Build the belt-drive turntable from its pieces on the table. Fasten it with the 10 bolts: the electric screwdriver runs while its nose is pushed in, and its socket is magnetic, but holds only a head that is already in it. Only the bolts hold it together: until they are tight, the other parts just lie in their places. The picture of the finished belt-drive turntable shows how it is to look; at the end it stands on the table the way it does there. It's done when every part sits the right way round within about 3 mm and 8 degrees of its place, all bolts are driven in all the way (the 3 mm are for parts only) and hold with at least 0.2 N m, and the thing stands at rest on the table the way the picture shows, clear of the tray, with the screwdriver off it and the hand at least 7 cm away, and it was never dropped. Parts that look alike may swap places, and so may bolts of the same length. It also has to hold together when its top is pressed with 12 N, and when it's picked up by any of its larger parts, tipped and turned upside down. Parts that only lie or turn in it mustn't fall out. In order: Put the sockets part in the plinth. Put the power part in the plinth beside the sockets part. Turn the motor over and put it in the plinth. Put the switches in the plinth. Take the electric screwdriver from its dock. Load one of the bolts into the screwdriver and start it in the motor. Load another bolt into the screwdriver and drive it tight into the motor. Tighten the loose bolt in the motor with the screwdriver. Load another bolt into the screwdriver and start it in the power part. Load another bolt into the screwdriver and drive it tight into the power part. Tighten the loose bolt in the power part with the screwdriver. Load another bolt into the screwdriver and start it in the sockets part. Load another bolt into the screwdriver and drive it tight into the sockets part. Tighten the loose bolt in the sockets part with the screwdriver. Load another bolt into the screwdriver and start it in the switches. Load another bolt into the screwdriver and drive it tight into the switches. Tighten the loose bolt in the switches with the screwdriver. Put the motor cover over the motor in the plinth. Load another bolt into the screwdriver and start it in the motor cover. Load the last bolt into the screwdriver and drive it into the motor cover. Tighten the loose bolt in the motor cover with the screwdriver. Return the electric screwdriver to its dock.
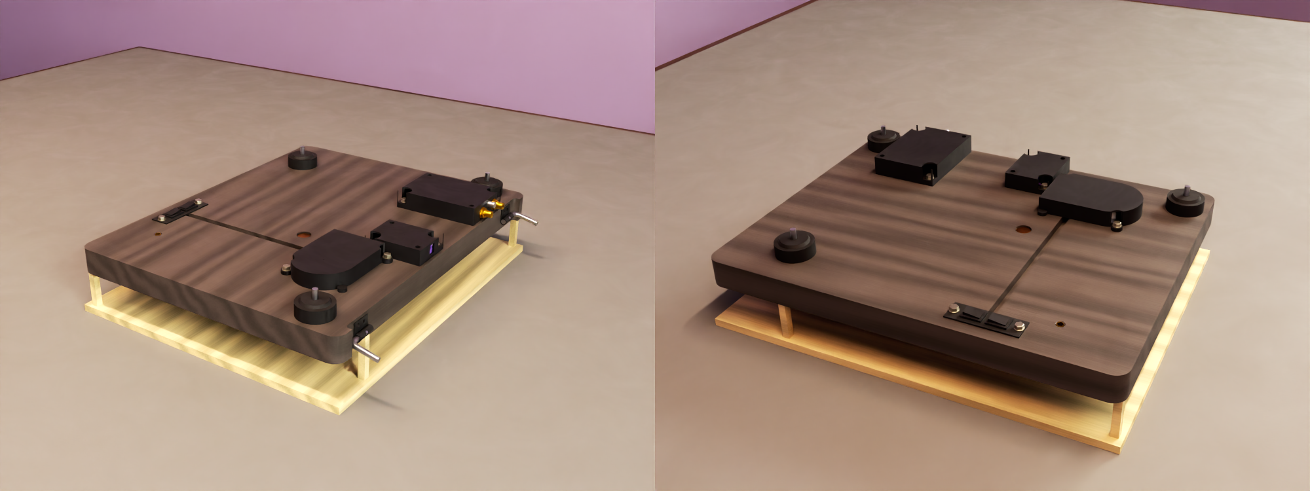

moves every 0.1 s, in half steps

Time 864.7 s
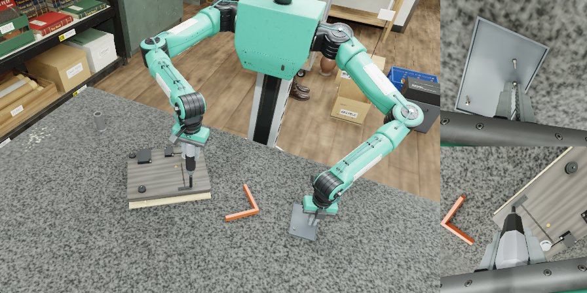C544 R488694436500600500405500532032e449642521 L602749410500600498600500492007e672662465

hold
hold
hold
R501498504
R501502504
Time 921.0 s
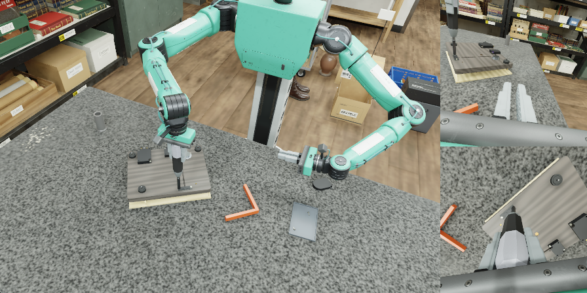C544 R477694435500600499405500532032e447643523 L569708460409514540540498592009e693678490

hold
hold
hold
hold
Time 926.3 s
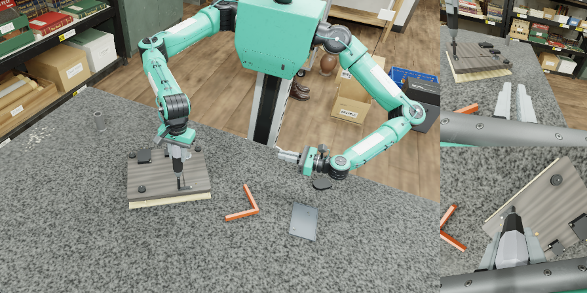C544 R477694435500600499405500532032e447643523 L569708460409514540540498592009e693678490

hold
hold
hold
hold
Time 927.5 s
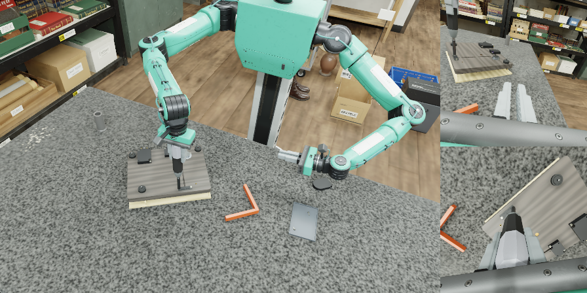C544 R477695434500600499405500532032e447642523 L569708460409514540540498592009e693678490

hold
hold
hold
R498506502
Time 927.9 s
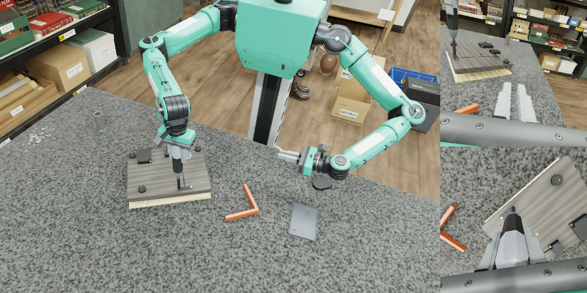C544 R477695434500600499405500532032e447642523 L569708460409514540540498592009e693678490

hold
hold
hold
hold
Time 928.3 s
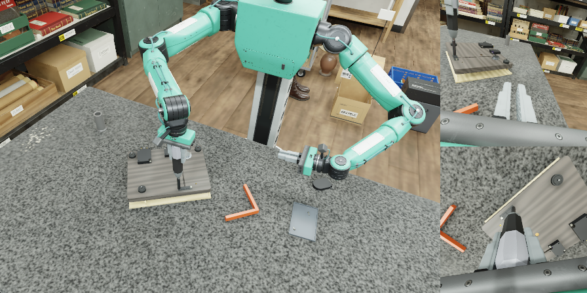C544 R477695434500600500405500532032e447643523 L569708460409514540540498592009e693678490

R499506504
hold
hold
hold
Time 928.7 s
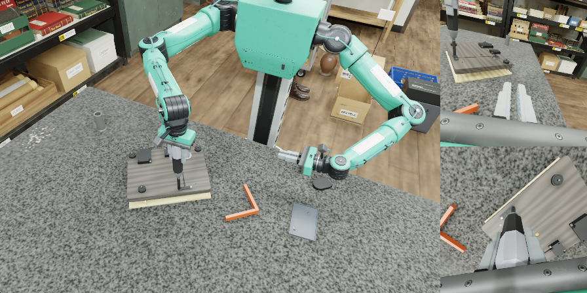C544 R477695434500600499405500532032e447643523 L569708460409514540540498592009e693678490

R500504502
hold
R498506502
hold
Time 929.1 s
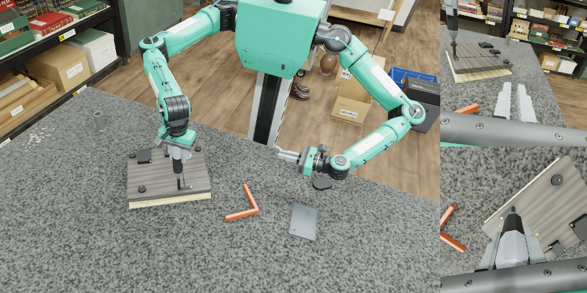C544 R477695434500600500405500532032e447643523 L569708460409514540540498592009e693678490

hold
hold
hold
hold
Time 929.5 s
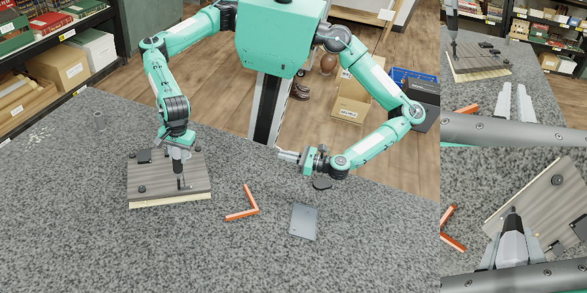C544 R477696434500600500405500531032e447643523 L569708460409514540540498592009e693678490

hold
R499502504
R499498504
R499494504
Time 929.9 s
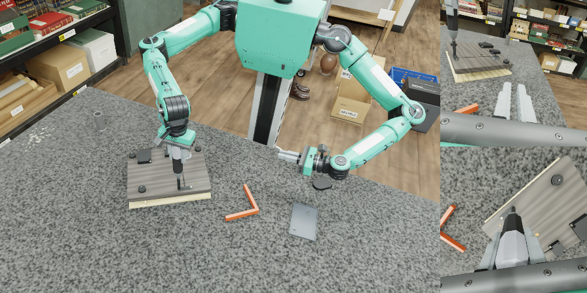C544 R477695434500600499405500532032e447643523 L569708460409514540540498592009e693678490

hold
hold
hold
hold
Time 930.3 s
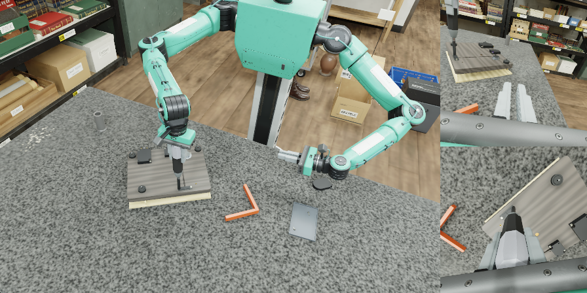C544 R477695434500600499405500532032e447643523 L569708460409514540540498592009e693677490

hold
hold
hold
R498494502
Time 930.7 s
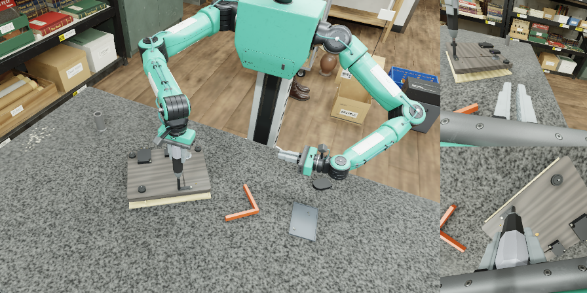C544 R477695434500600499405500532032e447643523 L569708460409514540540498592009e693677490

R498482502
R505468505
R518458508
R531464511
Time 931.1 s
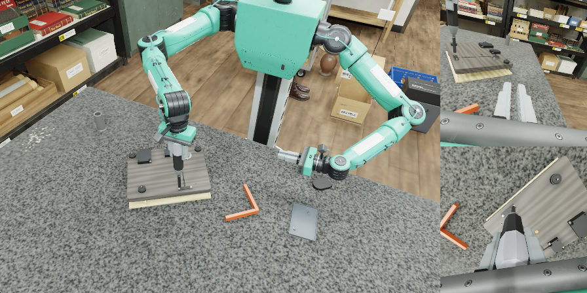C544 R478691435500600499405500532032e447641523 L569708460409514540540498592009e693677490

R540482513
R541494511
R533502509e510500491
R522504507
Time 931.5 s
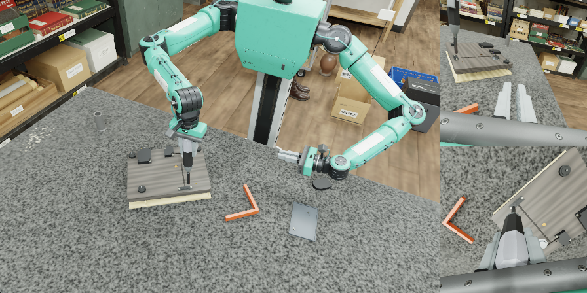C544 R486689436500600499405500532032e448640522 L569708460409514540540498592009e693677490

R512504506
R505504505
R501504504
R500502502
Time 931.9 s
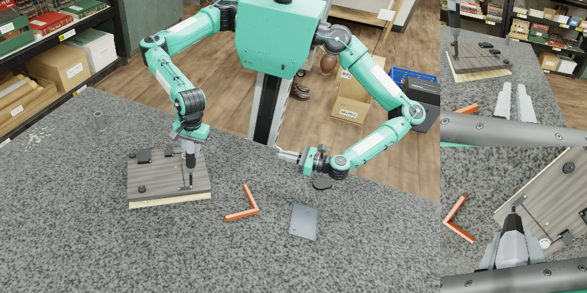C544 R488691437500600500405500532032e449641522 L569708460409514540540498592009e693677490

hold
hold
hold
R499496504
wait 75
R500498502
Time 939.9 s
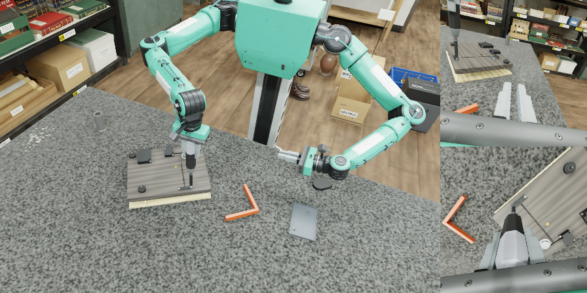C544 R488691437500600500405500532032e449641522 L569708460409514540540498592009e693677490

R498502502
R498504502
R498502502
R501500504
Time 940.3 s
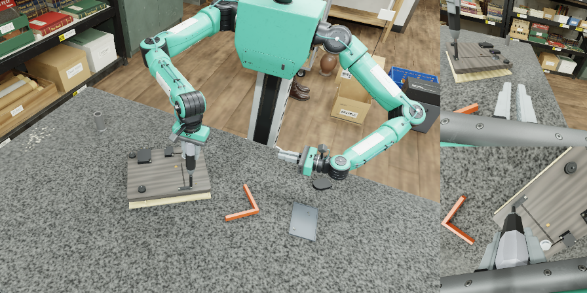C544 R488693437500600500405500532032e449642522 L569708460409514540540498592009e693677490

R501498504
hold
hold
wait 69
R499500504
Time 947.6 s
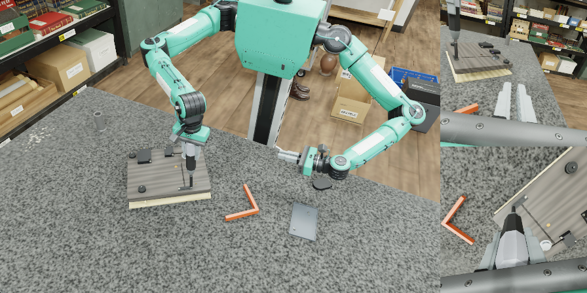C544 R488693437500600500405500532032e449642522 L569708460409514540540498592009e693677490

R499504504
R497506503
R497510503
hold
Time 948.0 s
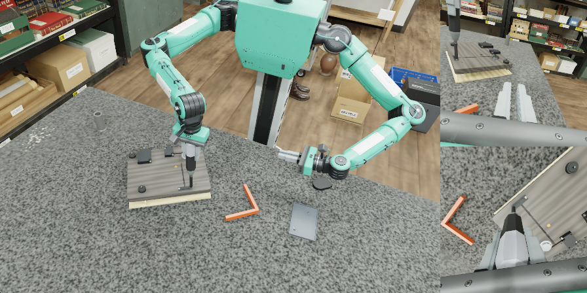C544 R488694437500600499405500532032e449643522 L570708460409514540540498592009e693677490

hold
hold
hold
R499504504500500500500
